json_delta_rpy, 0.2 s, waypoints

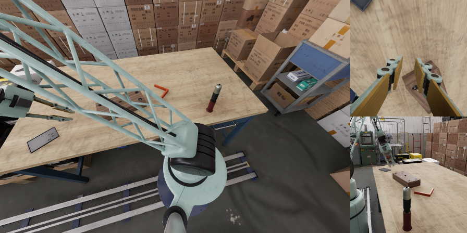R 754 128 115, -12 -43 -90, 41 -84 35, 30. Base. Camera 17 148 668, 29 -49 -82, -86 -51 0

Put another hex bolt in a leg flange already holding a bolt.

{"arm": {"position": {"x": 33.8, "y": 42.3, "z": -9.1}, "rotation": {"roll": 7.6, "pitch": -4.0, "yaw": -3.0}}, "base": {"forward": 0.1, "left": 0.0, "turn_left": 0.0}}
